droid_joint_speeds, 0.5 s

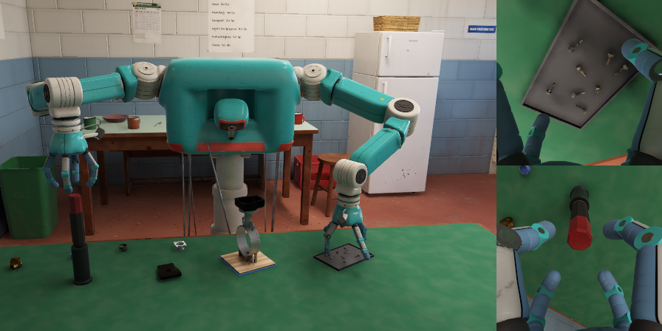R joints 57 67 -43 91 83 -100 28, 488 -394 260, 0 0 -100, 100 8 0, 62, tips 0 -38 123, 37 0 123, 0 37 123, -37 0 123. L joints 52 60 -77 101 -110 67 -15, 409 307 39, 0 0 -100, 33 -95 0, 99, tips 0 56 123, 96 0 109, 0 -56 123, -96 0 109. Torso joints 496. Base. Camera 1522 -62 587, -96 8 -27, 8 100 1

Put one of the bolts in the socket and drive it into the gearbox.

[-0.07, -0.03, -0.01, 0.01, -0.05, 0.06, 0.28, 0.51, 0.000, 0.000, 0.000, 0.000, 0.000, 0.000, 0.000, 0.000, 0.000, 0.000, 0.000, 0.000, 0.01, -0.02, -0.04, -0.01, -0.02, -0.03, -0.24, 0.40, 0.000, -0.024, 0.000, 0.000, 0.000, 0.000, 0.000, 0.027, -0.001, 0.000, 0.000, 0.000, 0.000, 0.000, 0.000, 0.000]
